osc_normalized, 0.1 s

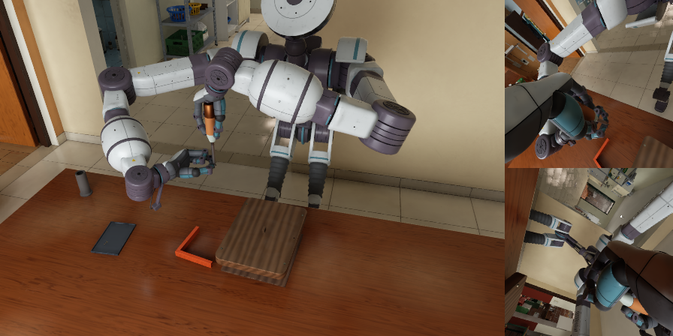R 516 -180 244, -34 94 -4, -94 -34 10, 0, tips 25 49 133, 27 67 136, 9 55 83. L 519 -181 367, 7 2 -100, 55 83 5, 24, tips 21 -34 153, 34 -78 154, 9 -79 154. Base. Camera 1537 259 971, -79 -24 -56, -28 96 -2

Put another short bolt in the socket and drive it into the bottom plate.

[0.000, 0.000, 0.000, 0.000, 0.000, 0.000, 1.00, 0.000, 0.000, 0.000, 0.000, 0.000, 0.000, 0.000, 0.000, 0.000, 0.001, 0.000, -0.014, 0.000, 0.000, 0.000, 0.84, 0.000, 0.000, 0.000, 0.000, 0.000, 0.000, 0.000, 0.000, 0.000, 0.000, 0.000, 0.000]
